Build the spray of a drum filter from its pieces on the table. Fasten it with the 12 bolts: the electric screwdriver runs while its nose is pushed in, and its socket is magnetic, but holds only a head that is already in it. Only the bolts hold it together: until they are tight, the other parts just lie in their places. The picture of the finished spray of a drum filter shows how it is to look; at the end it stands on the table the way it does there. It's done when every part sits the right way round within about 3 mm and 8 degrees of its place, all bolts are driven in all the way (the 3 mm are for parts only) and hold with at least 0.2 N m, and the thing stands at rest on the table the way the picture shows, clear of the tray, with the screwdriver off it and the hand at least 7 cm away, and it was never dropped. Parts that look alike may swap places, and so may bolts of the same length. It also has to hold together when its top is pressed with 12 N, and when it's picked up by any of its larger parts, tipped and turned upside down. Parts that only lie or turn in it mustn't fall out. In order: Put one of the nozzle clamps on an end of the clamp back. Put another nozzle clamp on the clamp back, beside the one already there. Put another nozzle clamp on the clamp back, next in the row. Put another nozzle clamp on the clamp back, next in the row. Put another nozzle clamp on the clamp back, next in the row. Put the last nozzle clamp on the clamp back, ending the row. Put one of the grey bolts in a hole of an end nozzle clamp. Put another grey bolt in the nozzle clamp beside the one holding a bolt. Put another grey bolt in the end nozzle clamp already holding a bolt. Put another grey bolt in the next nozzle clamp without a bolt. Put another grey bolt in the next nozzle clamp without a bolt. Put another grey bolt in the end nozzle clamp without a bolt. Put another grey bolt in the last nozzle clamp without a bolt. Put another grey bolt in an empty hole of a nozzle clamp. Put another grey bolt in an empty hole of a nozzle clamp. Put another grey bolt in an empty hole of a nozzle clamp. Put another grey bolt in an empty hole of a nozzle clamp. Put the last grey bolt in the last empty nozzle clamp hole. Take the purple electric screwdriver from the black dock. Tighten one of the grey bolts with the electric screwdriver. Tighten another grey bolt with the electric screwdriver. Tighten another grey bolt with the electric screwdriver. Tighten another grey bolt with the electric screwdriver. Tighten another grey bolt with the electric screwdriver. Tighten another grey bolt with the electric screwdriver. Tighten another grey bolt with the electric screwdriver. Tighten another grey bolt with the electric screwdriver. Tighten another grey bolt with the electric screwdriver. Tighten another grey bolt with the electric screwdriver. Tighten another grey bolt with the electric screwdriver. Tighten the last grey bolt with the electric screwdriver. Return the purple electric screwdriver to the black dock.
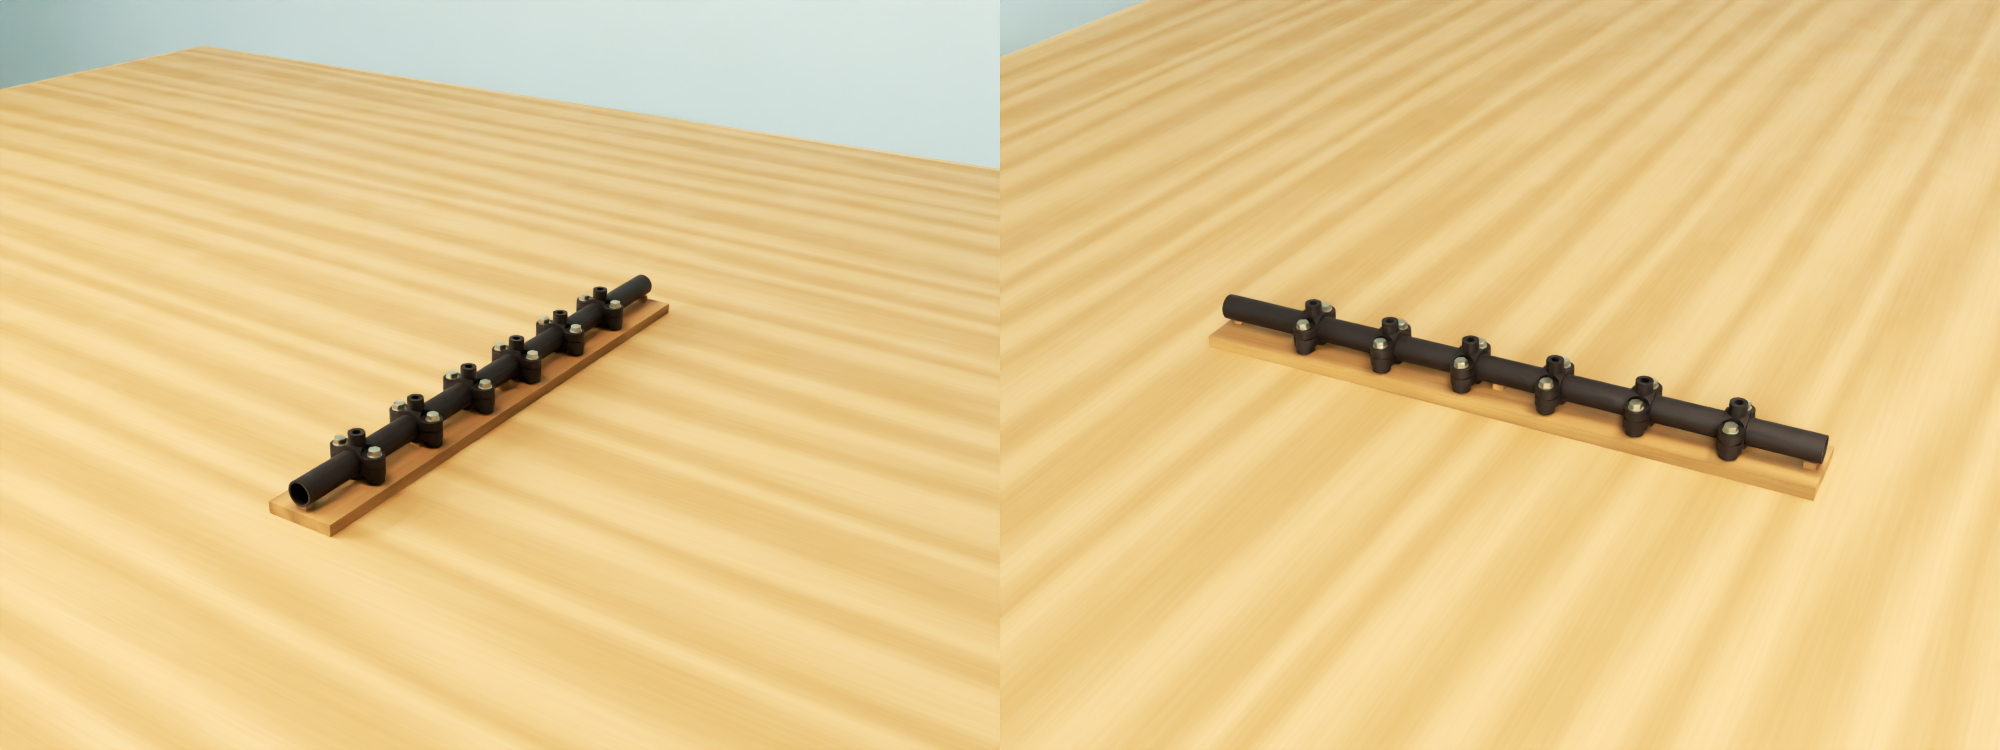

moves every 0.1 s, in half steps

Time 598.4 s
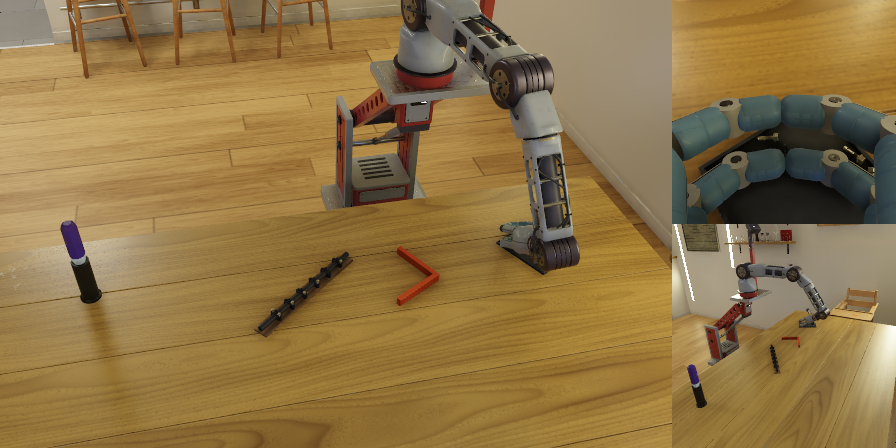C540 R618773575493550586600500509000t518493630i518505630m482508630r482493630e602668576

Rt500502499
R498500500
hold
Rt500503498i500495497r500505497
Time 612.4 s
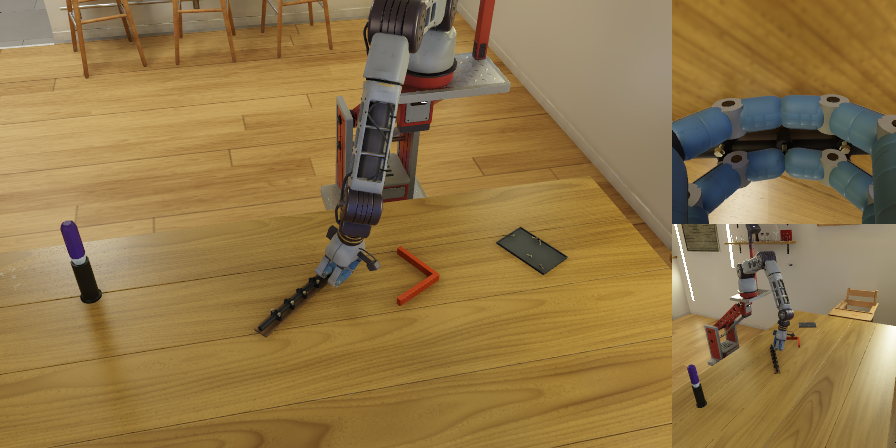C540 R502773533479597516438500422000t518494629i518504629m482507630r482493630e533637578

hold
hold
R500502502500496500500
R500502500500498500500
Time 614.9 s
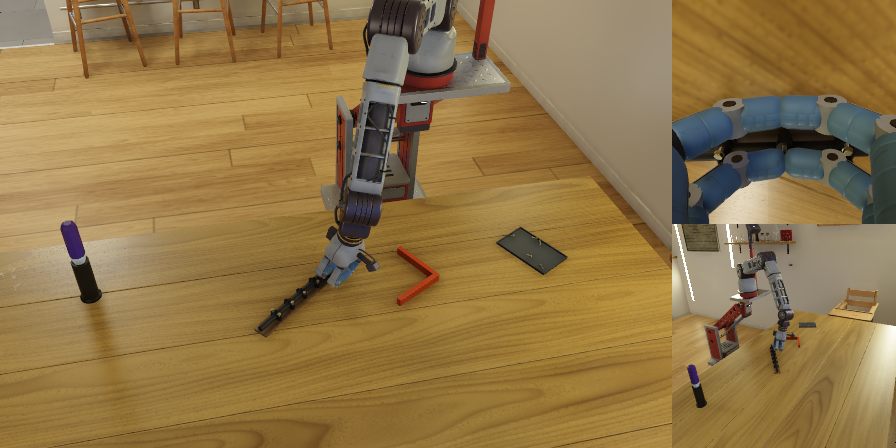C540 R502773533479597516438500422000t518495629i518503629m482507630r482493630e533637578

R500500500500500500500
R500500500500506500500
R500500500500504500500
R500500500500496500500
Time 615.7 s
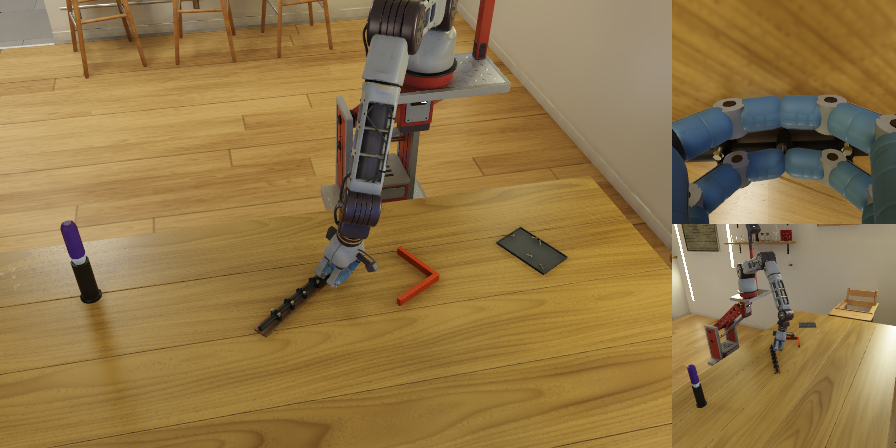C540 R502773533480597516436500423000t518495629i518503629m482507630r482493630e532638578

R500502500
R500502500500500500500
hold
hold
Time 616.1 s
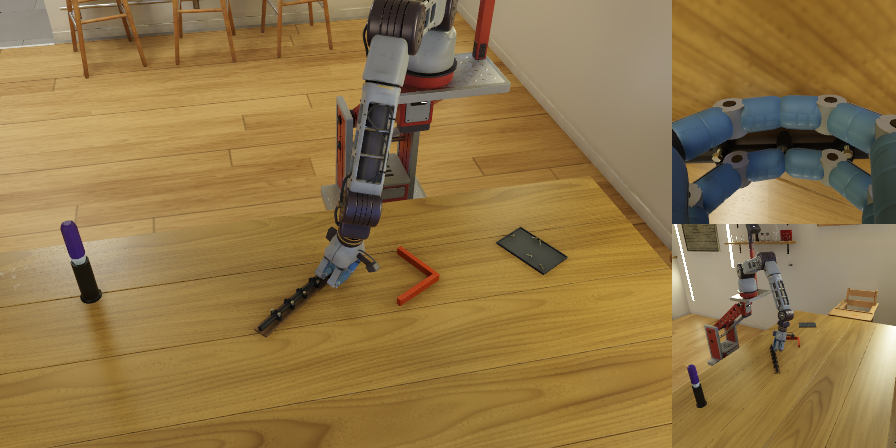C540 R502774533479597516437500422000t518495629i518503629m482507630r482493630e533638577

hold
hold
R500502500
hold
hold
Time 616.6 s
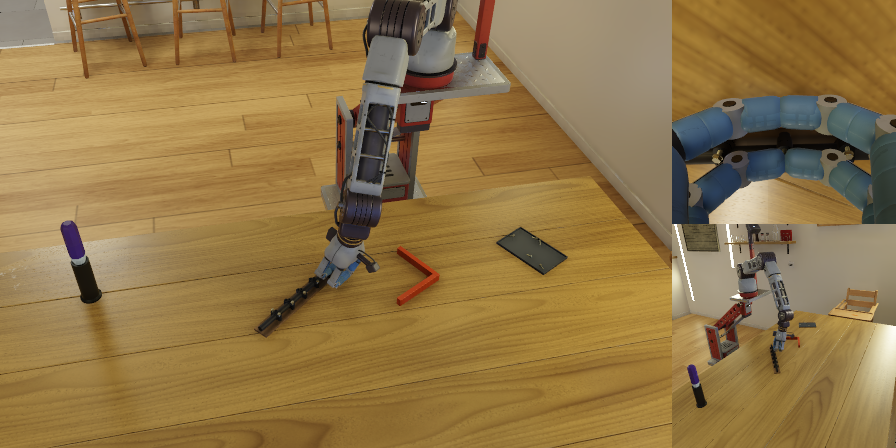C540 R502774533479597516437500422000t518495629i518503629m482507630r482493630e533638577

hold
R500502502
hold
hold
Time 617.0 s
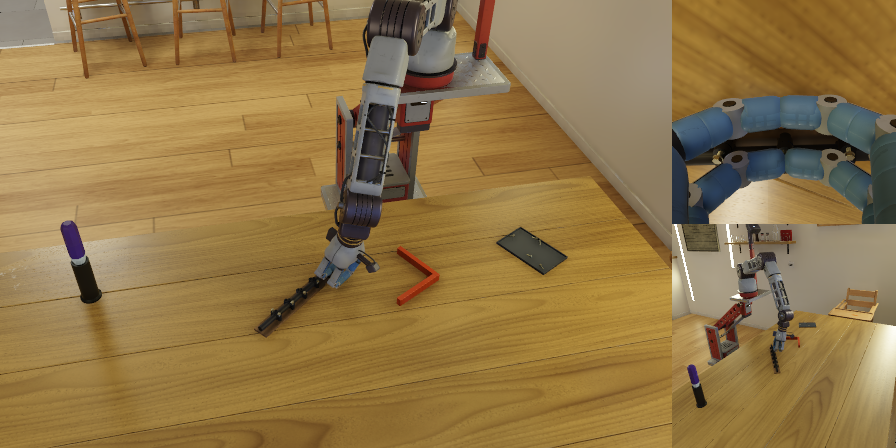C540 R502774533479597516437500422000t518495629i518503629m482507630r482493630e533638577

hold
hold
hold
hold
R498500500
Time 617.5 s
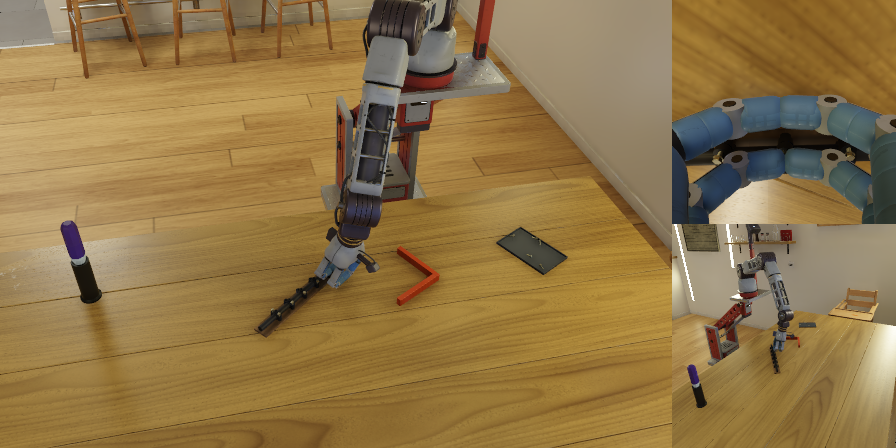C540 R502774533479597516437500422000t518495629i518503629m482507630r482493630e533638577

hold
hold
hold
hold
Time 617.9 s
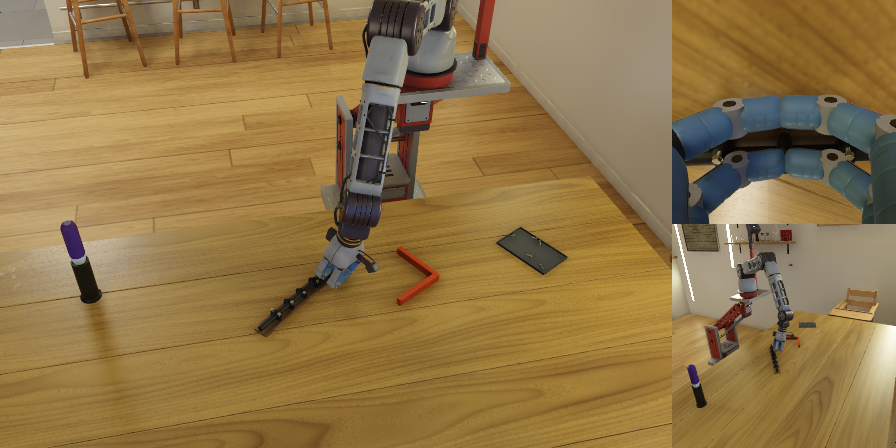C540 R502774533479597516437500422000t518495629i518503629m482507630r482493630e532638577

hold
hold
hold
hold
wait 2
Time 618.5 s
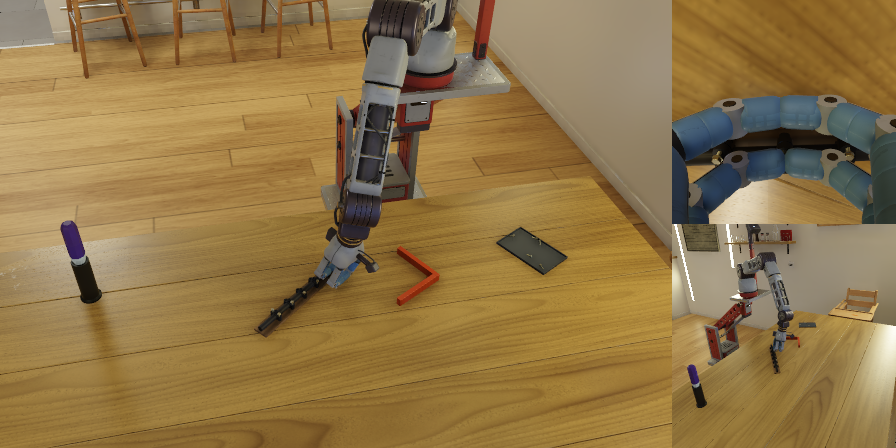C540 R502774533479597516437500422000t518495629i518503629m482507630r482493630e532638577

Rt500512491i500482485m500479484r500521484
Rt500507495i500489491m500486490r500513490
Rt500499500i500501499m500497498r500503498
Rt500495502i500507502m500503501r500497501
Rm500504501r500496501
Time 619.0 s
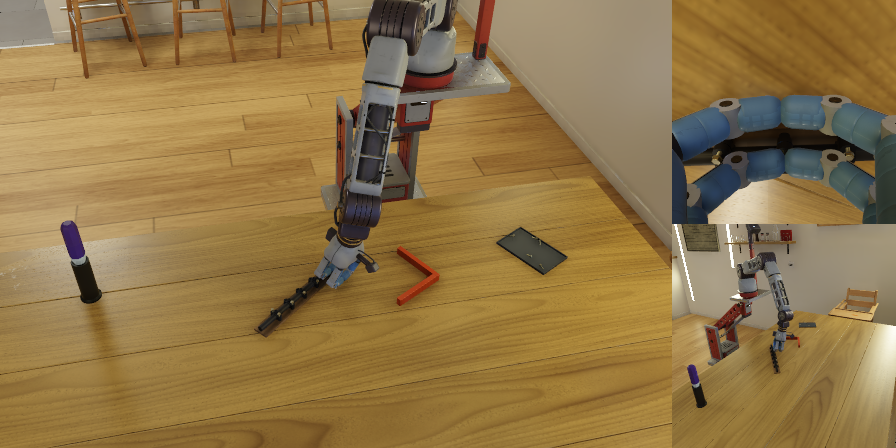C540 R502774533479597516437500422000t518492630i518506630m482507630r482493630e532638577

hold
Rt500498500i500503500m500503500r500497500
Rt500498500i500503500m500502500r500498500
hold
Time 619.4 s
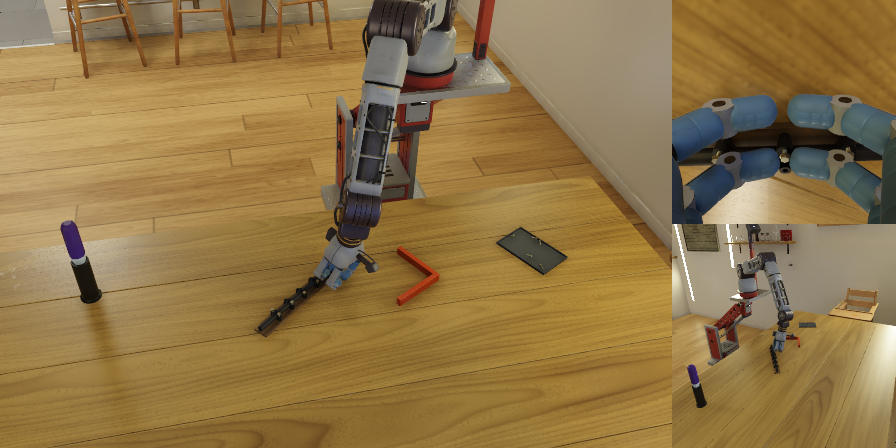C540 R502774533479597516437500422006t518489630i518511630m482511631r482489631e532638577

Rm500501500
Rt500498500i500503500m500502500r500498500
Rt500498500m500502500r500498500
Rt500498500m500502500r500498500
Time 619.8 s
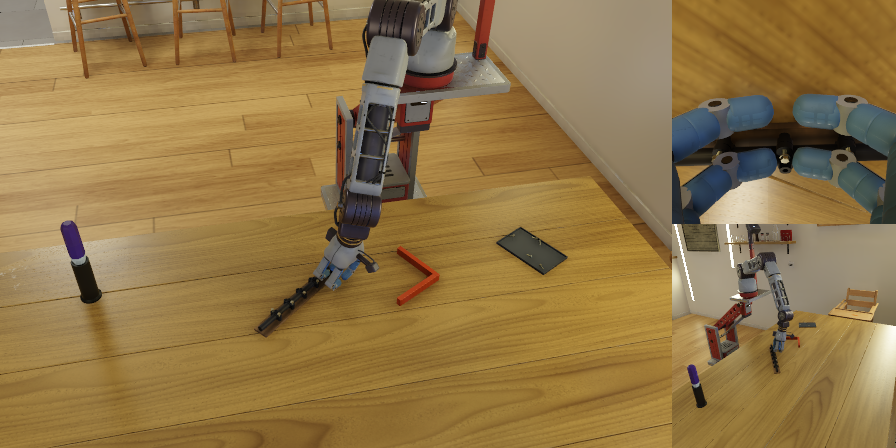C540 R502774533479597516437500422010t518487631i518513630m482513631r482487631e532638577

hold
hold
hold
hold
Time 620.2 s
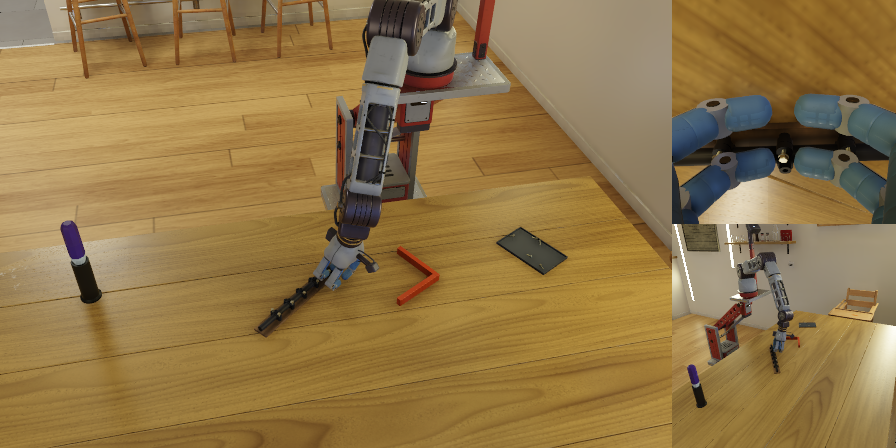C540 R502774533479597516437500422012t518486630i518514631m482514631r482486631e532638577

hold
hold
hold
hold
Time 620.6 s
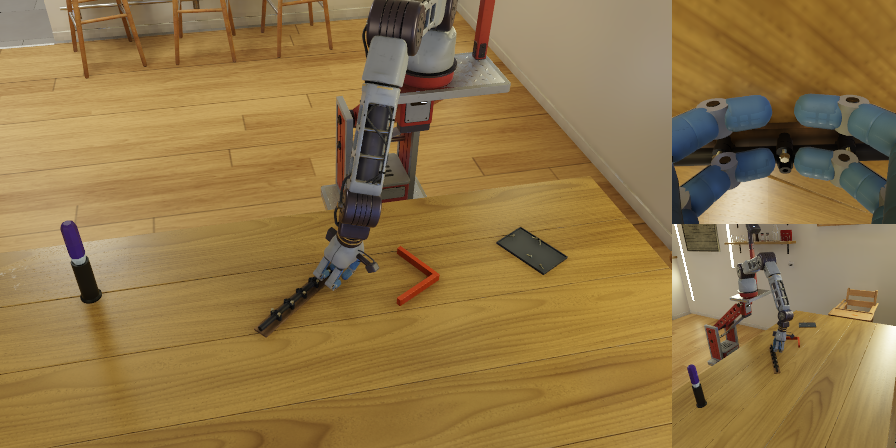C540 R502774533479597516437500422012t518486630i518514631m482514631r482486631e532638577

hold
hold
hold
hold
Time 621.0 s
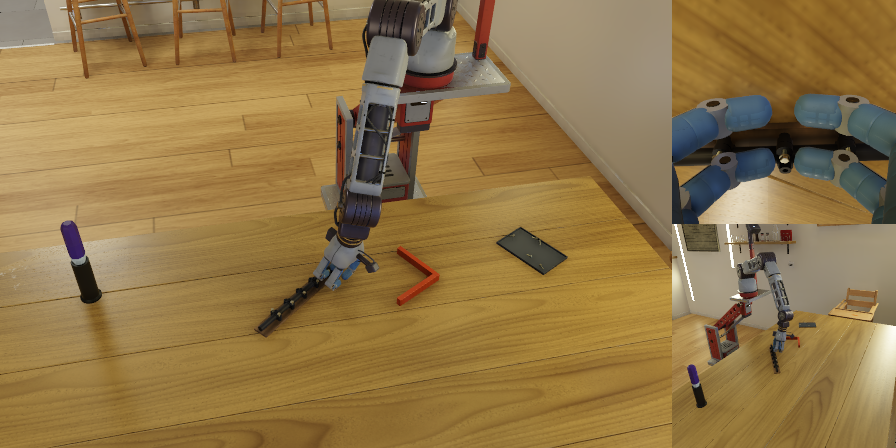C540 R502774533479597516437500422012t518486630i518514631m482514631r482486631e532638577

hold
hold
hold
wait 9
R500498500
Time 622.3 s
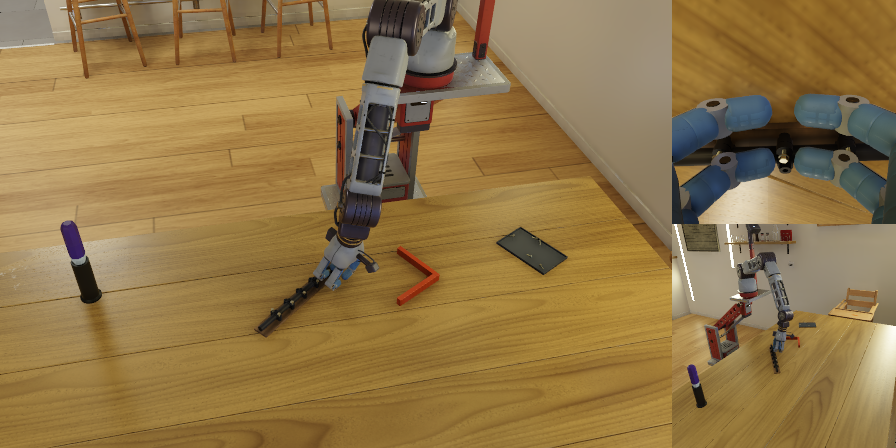C540 R502774533479597516437500422012t518486630i518514631m482514631r482486631e532638577

R502494500
R506486500502498500500
R516480504506490498500
R534476509512480496500
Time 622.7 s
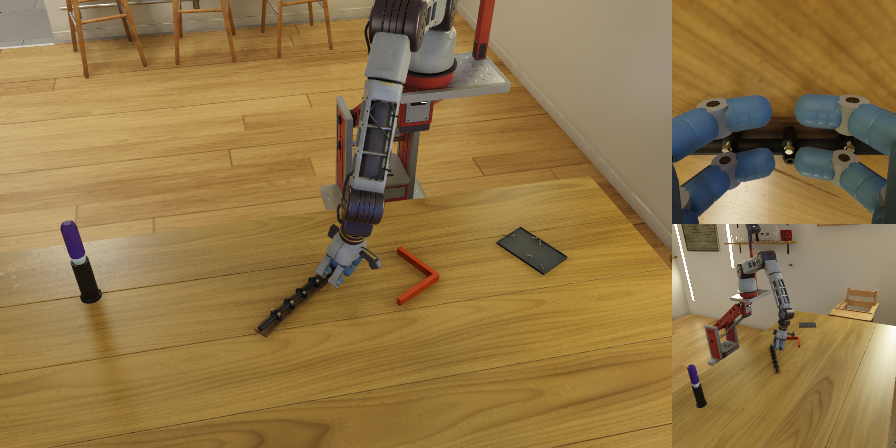C540 R504771534479596518441502419012t518486630i518514631m482514631r482486631e533636578

R556478513520468492500
R576480517528456488500
R590486523534446487500
R600490528536442485500
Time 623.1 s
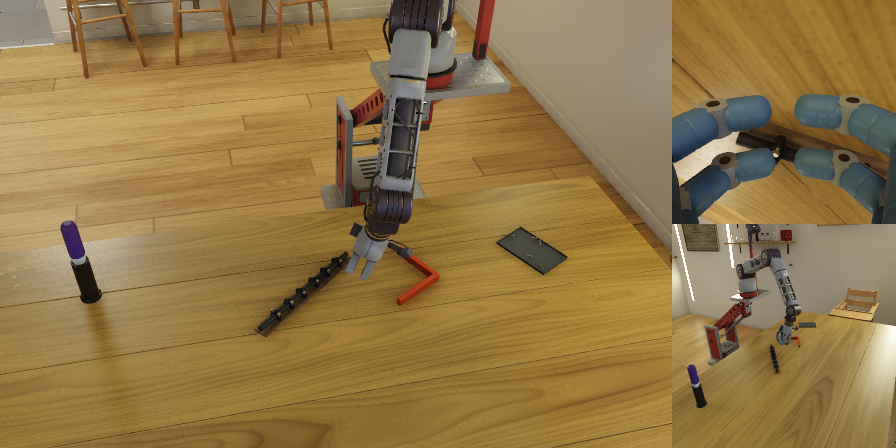C540 R520768538479593530470523407012t518486630i518514631m482514631r482486631e542634576

R604492530538440483500
R602494530538440481500
R598494530538440479500
R596496528538442477500
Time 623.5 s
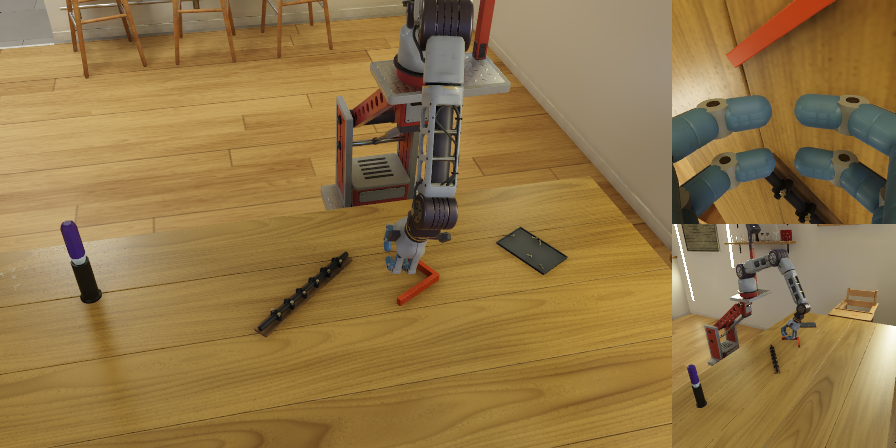C540 R540766545475587544514548413012t518486630i518514631m482514631r482486631e557635574

R596494524540444477500
R598494522540444475500
R596494522540444475500
R594494524540444473500
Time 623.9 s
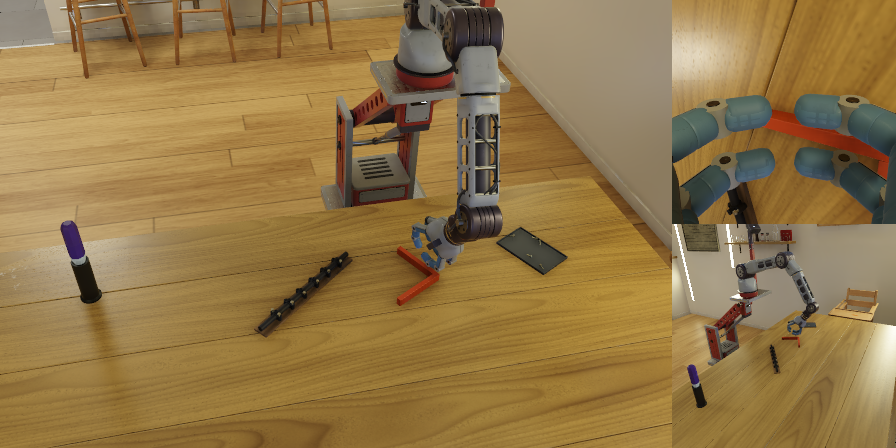C540 R559764550469577555553562442012t518486630i518514631m482514631r482486631e571640572

R596494526540446473500
R598494526540446471500
R600496522541448469500
R600498518543448469500
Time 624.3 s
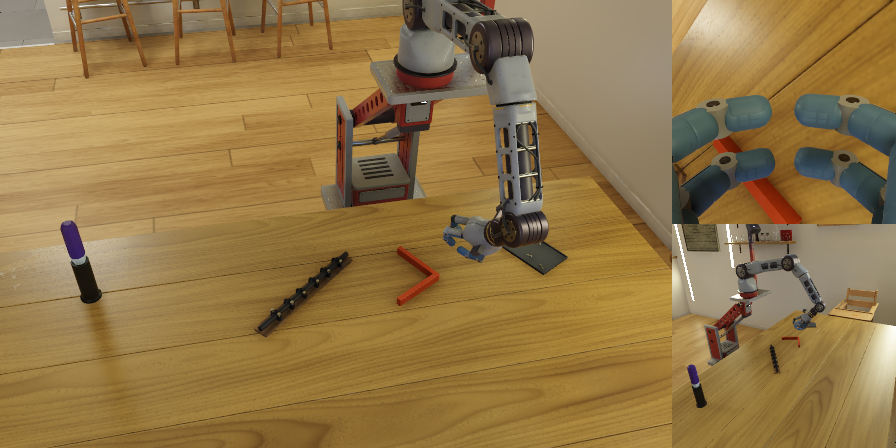C540 R579763555462568563580558485012t518486630i518514631m482514631r482486631e586646573

R600500516543450467500
R600502516543450467500
R602504516543452465500
R604504516543452465500
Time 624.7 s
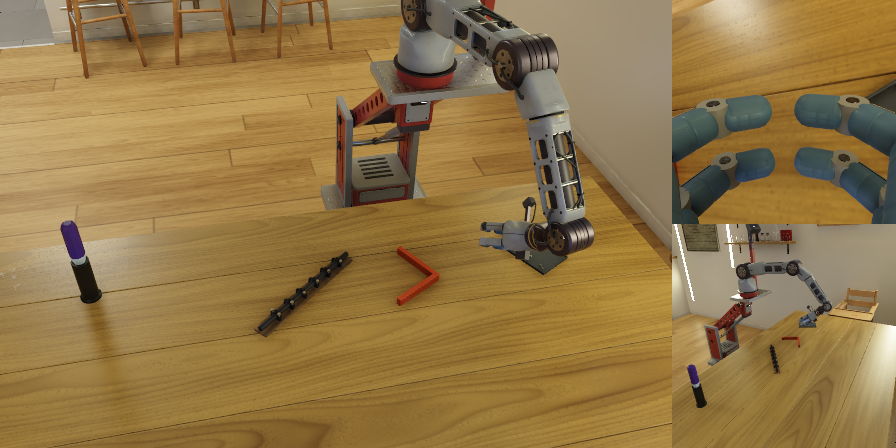C540 R599763558454558567588536530012t518486630i518514631m482514631r482486631e601657576

R600508514541456465500
R592512512537460467500
R574516511530468470500
R554516509522476478500
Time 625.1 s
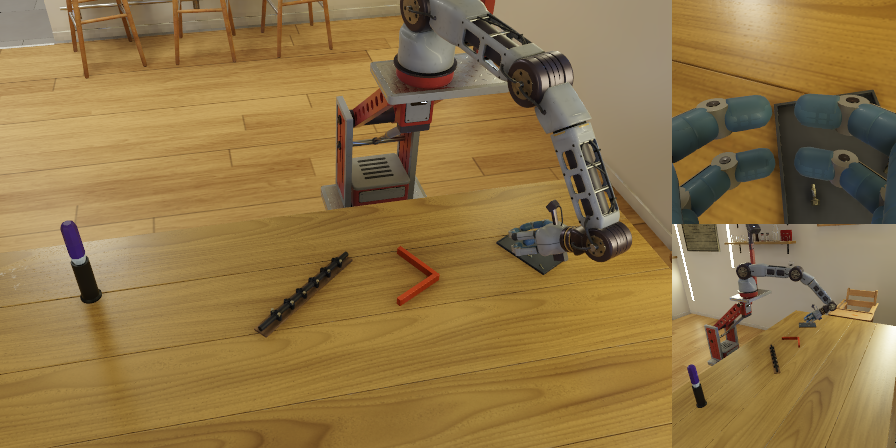C540 R616765561448553567581506558012t518486630i518514631m482514631r482486631e613669581

R532514507514486488500
R516510502506494494500
hold
R500502500
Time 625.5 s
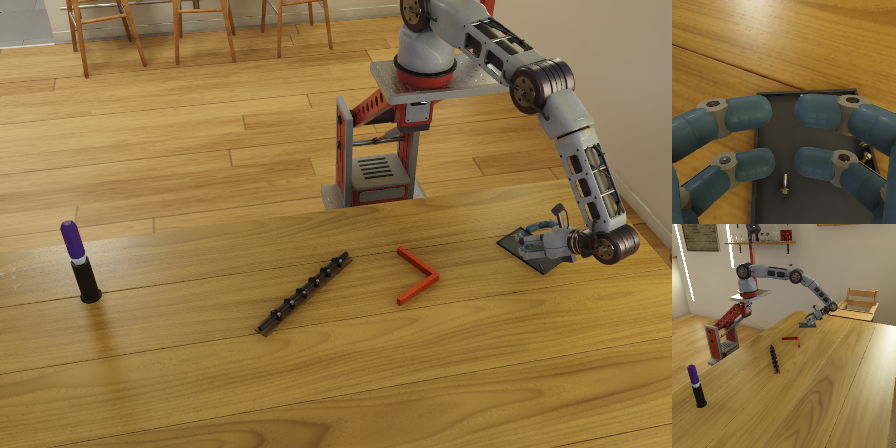C540 R619767561447552567579501562012t518486630i518514631m482514631r482486631e616674583

hold
hold
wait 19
R500502498
R502504498498500502500
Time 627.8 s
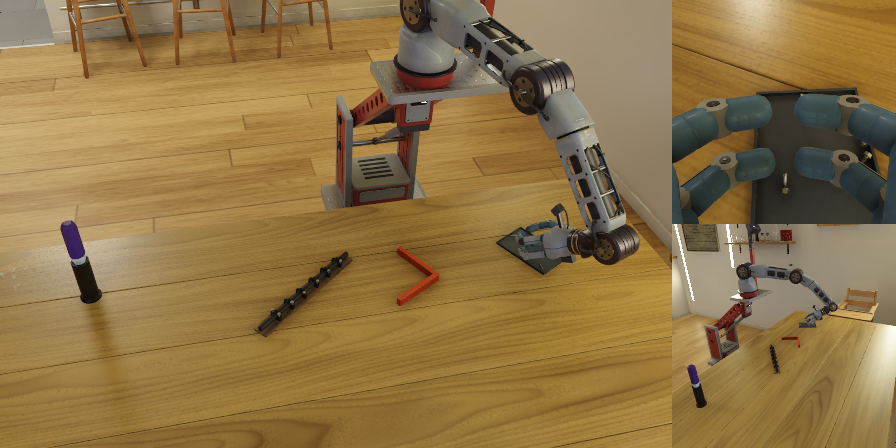C540 R619767561447553567579501562012t518486630i518514631m482514631r482486631e616675583

R504508496498502504500
R504510496496502506500
R504510496496502506500
R504510496496502506500
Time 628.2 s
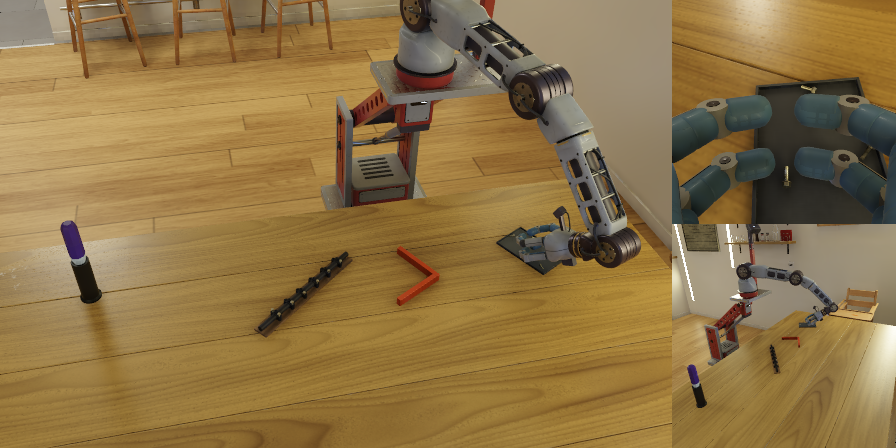C540 R620769561446552566580505560012t518486630i518514631m482514631r482486631e616678584

R506510494496502506500
R506510494496502506500
R506510494496504506500
R504510494
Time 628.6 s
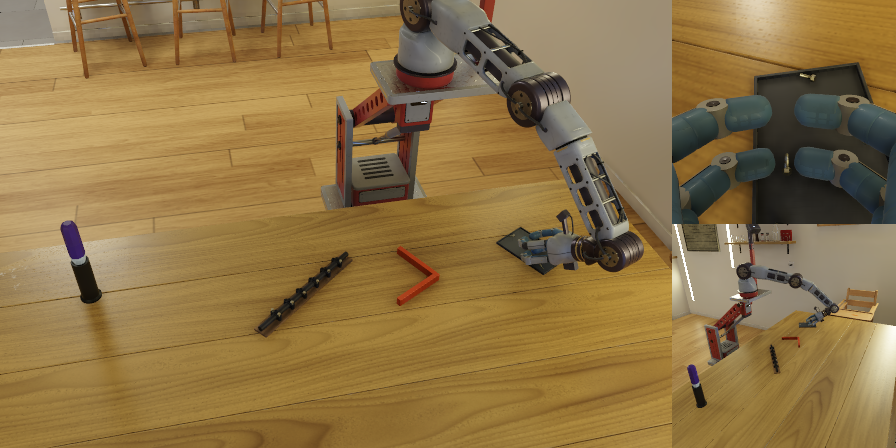C540 R621771559446552566581510558012t518486630i518514631m482514631r482486631e616684585

R502510498
R500506500
R500506500
R500504500
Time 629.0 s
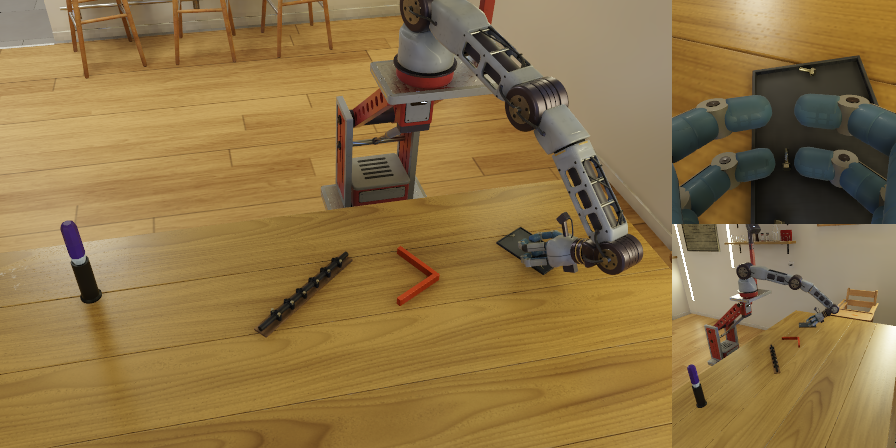C540 R621772559446552566581510558012t518486630i518514631m482514631r482486631e616687585

R500504500
R500504500
R500504500
R500500500
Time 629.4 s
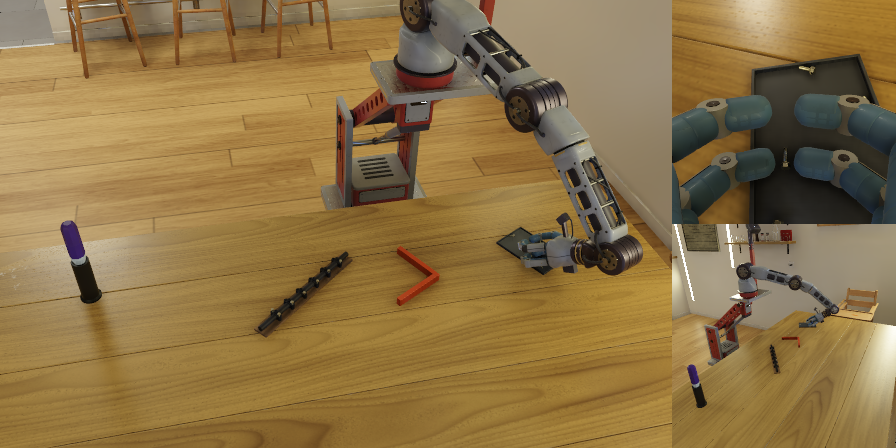C540 R621772559446552566581510558012t518486630i518514631m482514630r482486631e616688585

hold
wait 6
Rm500501500
Rt500504500i500497500m500497500r500504500
Rt500506500i500495500m500495500r500505500
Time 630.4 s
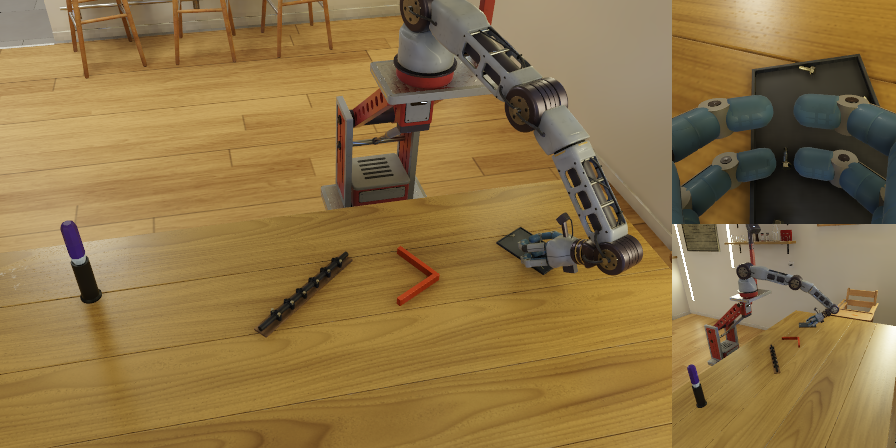C540 R621772559446552566581510558008t518488631i518513631m482513631r482488631e616687585

Rt500505500i500495500r500505500
Rt500504500i500495500m500495500r500505500
Rt500503500i500495500m500495500r500505500
Rt500504500i500495500m500499500r500501500
